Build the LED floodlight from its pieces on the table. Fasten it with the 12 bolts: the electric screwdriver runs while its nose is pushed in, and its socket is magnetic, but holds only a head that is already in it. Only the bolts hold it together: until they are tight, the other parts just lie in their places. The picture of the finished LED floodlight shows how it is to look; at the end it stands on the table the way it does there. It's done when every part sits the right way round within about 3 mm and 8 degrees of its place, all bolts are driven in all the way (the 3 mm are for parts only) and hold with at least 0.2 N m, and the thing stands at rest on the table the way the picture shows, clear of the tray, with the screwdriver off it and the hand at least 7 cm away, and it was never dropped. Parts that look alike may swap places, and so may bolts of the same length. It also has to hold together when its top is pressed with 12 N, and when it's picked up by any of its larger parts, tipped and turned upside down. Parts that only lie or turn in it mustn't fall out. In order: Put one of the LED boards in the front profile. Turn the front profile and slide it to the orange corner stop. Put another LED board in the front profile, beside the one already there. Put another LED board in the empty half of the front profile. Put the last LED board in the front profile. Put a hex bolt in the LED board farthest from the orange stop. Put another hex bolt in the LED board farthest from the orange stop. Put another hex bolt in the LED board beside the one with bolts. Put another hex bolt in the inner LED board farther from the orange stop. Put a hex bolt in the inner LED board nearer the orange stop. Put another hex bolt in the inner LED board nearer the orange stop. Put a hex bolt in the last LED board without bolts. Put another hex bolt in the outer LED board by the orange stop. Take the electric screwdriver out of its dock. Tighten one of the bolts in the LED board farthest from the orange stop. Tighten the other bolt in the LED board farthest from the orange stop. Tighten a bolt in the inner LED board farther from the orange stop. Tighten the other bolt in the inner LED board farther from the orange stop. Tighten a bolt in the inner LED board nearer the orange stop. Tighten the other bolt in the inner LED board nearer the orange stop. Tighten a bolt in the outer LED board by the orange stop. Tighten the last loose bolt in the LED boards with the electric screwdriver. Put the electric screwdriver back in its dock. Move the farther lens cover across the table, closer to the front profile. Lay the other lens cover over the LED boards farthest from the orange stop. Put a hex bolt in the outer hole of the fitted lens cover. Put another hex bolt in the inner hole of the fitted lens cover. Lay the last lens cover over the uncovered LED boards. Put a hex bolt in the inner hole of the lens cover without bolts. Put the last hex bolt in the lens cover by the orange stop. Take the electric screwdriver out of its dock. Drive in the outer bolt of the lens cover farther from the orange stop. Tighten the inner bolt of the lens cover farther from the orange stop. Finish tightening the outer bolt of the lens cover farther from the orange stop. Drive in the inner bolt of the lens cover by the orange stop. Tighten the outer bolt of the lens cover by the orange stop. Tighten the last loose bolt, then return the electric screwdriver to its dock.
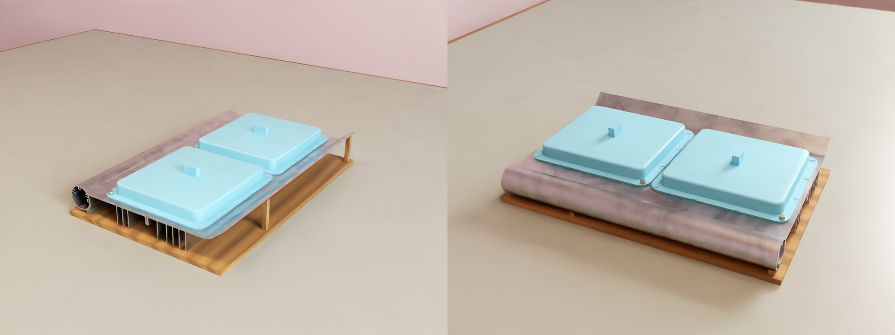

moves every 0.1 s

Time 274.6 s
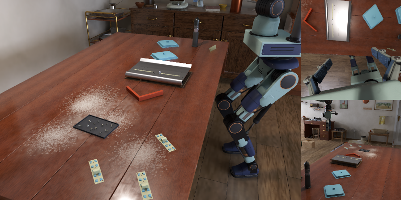C529 R559549578499600500504500600138e645464589

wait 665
R500500500500500500478
R500497504
R501492511500501500500
R503495524500503500500
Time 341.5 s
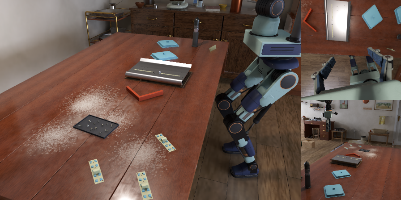C529 R559547580499600500505500600114e646464590

R505504539500506500500
R507513545500508500500
R509518544500508500500
R512521544500507500500
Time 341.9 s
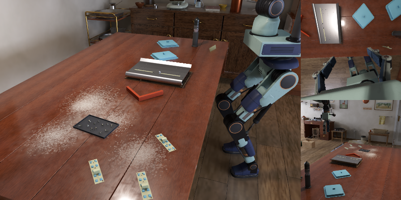C529 R563552598499600500515500599116e649463593

R513523543501507500500
R515524543501507500500
R517524542501507500500
R519525541500507500500
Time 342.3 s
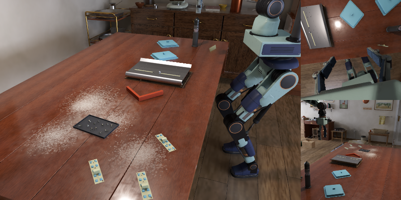C529 R569561614500600500524500597116e650463595

R519526538500507500500
R519527537501507500500
R519526535501507500500
R521526536501507500500
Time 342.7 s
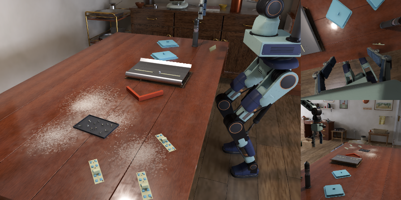C529 R579574633500600500535501594116e649463596

R522527536501507500500
R522527534501507500500
R523529535501507500500
R523529534501507500500
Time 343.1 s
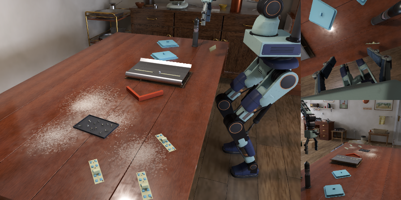C529 R590586648499600500545501589116e642465599

R523530533501507500500
R524531532501506500500
R524530532501506500500
R525530531501506500500
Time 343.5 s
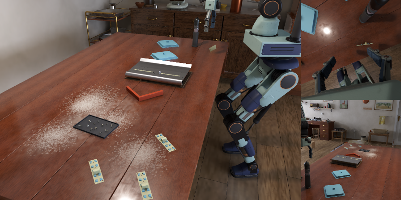C529 R600600661499600500553500585116e631468606

R525531529500506500500
R523533526500506500500
R521534522501506500500
R516530516
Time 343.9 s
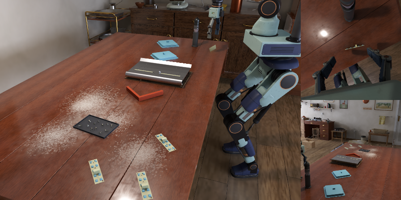C529 R611614672499600499561501579116e623475619

R511524509501502500500
R505514504
hold
hold
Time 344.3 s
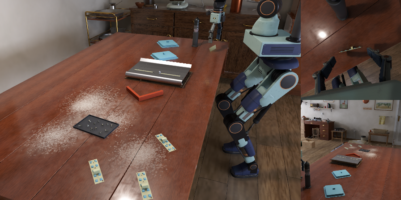C529 R614621675499600500562501578116e621478625

R500500500
hold
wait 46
R500502500
R499508500
